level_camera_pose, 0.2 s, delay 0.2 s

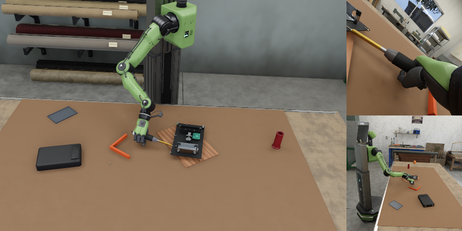R -127 1194 1311, -16 97 -21, -17 -23 -96, 0, tips 35 64 103, 20 37 68, 6 37 68, -9 34 61. Base. Camera 1953, 3 60 80, 100 -4 0
R468798578484597479483477404000t500500500i500500500m500500500r500500500 B500500500

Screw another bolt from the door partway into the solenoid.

R469799577485597479483477404000t499501500i501507489m500509490r499510493
